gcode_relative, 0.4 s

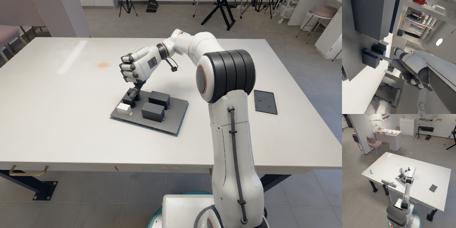R 604 380 156, 18 94 -29, -98 19 0, 0, tips 93 135 113, 30 46 98, 7 46 82, -16 46 78, -41 59 64. Base. Head 0 50. Camera 18 157 592, 64 0 -77, 0 -100 0

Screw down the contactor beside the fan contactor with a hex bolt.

G91 G1 X-1.0 Y-2.1 Z4.2
